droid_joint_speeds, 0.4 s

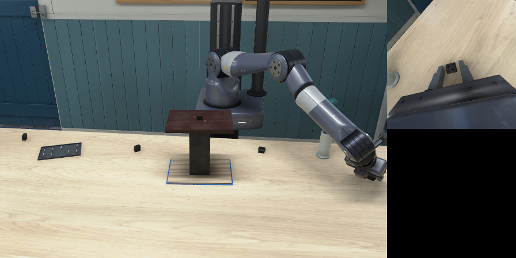R joints -37 83 29 45 82 -113, 472 502 20, -52 48 -71, 68 74 0, 38. Torso joints 466. Base. Camera 1507 50 649, -90 -11 -43, -11 99 -1

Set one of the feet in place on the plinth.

[0.00, 0.02, -0.02, 0.00, 0.01, 0.00, 1.00, 0.000, 0.000, 0.000, 0.000]
